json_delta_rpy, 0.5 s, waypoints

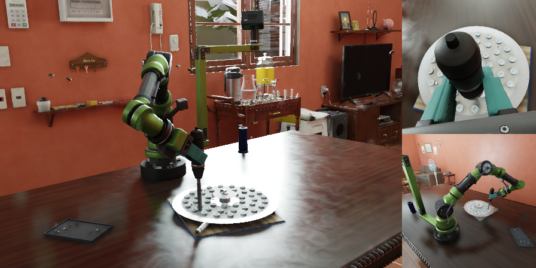R 409 -151 938, -3 79 -61, 100 5 2, 37. Camera 1256 -786 1228, -77 60 -21, 62 79 -3

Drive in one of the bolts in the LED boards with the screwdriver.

{"arm": {"position": {"x": 0.0, "y": -0.1, "z": -4.7}, "rotation": {"roll": 0.1, "pitch": -0.1, "yaw": 0.0}, "grip": 0.00}}
